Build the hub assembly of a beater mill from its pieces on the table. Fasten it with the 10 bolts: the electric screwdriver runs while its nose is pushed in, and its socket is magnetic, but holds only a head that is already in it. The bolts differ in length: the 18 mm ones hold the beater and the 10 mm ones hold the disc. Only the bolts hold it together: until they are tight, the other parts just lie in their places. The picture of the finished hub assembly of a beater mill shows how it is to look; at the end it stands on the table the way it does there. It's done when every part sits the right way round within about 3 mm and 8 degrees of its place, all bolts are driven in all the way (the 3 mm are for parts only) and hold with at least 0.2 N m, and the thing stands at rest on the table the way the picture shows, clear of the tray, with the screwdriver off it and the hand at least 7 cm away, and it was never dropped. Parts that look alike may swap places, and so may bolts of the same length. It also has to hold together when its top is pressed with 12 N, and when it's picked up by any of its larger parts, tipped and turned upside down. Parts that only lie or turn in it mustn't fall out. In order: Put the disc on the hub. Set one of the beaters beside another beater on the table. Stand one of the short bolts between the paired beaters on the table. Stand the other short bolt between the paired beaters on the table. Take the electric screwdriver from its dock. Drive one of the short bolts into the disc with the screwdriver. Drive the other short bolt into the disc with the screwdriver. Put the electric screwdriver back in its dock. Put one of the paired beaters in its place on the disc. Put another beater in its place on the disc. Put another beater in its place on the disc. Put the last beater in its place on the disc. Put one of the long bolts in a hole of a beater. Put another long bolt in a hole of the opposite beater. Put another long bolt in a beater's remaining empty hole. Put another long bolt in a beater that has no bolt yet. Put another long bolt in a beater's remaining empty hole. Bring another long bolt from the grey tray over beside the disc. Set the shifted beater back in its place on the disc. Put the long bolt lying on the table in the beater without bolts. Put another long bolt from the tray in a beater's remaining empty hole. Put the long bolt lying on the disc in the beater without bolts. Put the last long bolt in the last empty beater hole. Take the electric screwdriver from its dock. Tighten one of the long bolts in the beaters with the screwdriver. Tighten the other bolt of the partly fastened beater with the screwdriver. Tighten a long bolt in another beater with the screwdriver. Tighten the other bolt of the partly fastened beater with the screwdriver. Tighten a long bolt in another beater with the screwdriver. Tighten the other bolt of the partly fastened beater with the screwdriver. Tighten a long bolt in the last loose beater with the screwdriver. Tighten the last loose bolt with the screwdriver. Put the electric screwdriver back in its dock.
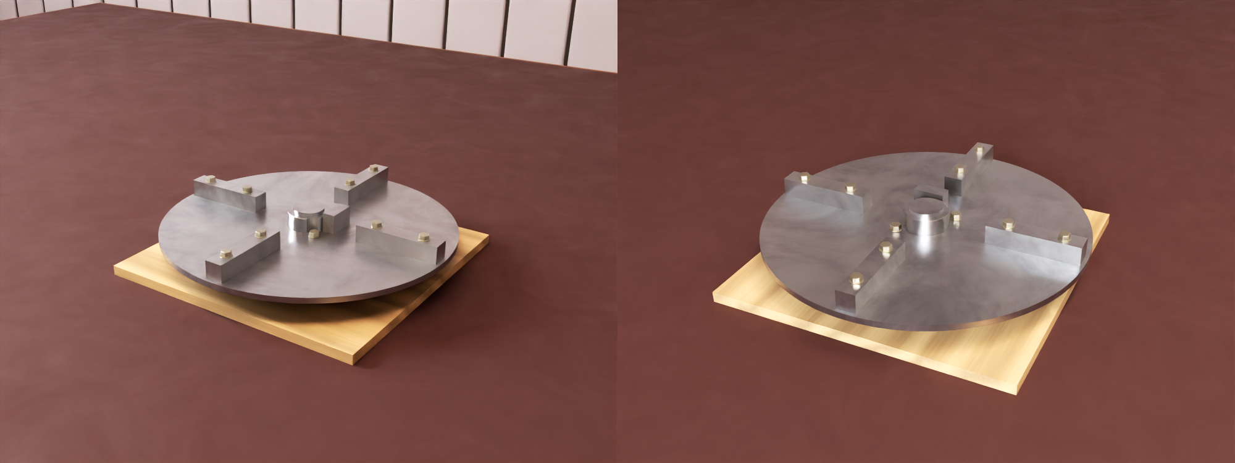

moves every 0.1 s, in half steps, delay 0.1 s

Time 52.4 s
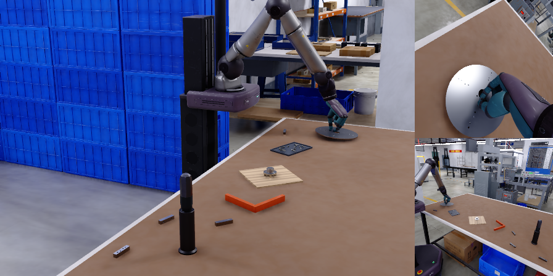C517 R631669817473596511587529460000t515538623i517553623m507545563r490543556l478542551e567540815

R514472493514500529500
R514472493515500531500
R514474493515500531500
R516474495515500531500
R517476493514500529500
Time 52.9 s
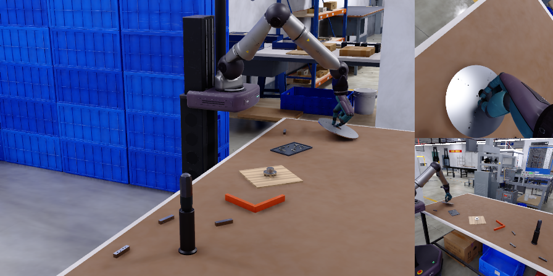C517 R634663816453586520578551465000t515538623i517554623m507545563r490543556l478542551e567548804

R517476493513500530500e534550482
R519478492513500530500
R521478491513500530500
R521478488515500531500
R521480488515500531500
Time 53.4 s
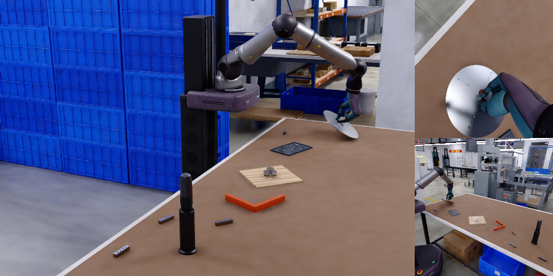C517 R637657815435570528564571471000t515538623i517554623m507545563r490543556l478542551e574558801

R521482488514500529500
R521482491511498528500
R519484490511498528500
R516484492511500524500
R513482494509500518500
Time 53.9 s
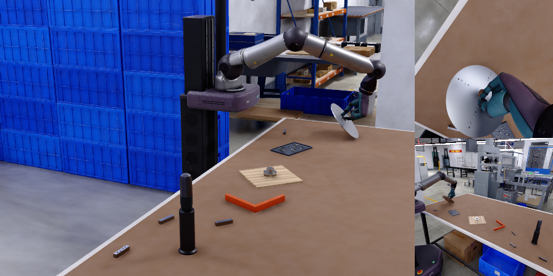C517 R642653812421551534546586479000t515539622i517554623m507545563r490543556l478542551e586572803

R507482496505500511500
R502482499
R498480501t506534480
R498474501t506533481
R497466499i508465477
